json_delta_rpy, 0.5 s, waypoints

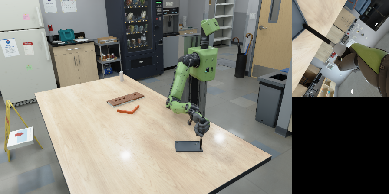R 680 -449 147, 61 -79 -5, 79 62 -4, 0, tips 35 65 102, 20 38 67, 5 37 67, -10 35 60. Base. Camera 1504 -1015 778, -87 31 -40, 35 94 -4

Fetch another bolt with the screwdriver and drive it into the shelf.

{"arm": {"position": {"x": -2.4, "y": -9.2, "z": 7.0}, "rotation": {"roll": -0.2, "pitch": -0.2, "yaw": -0.6}, "thumb": {"thumb_x": 0.0, "thumb_y": 0.7, "thumb_z": -0.6}, "index": {"index_x": 0.9, "index_y": 6.1, "index_z": -8.9}, "middle": {"middle_x": -0.3, "middle_y": 10.1, "middle_z": -6.9}, "ring": {"ring_x": -0.7, "ring_y": 9.9, "ring_z": -6.2}}}
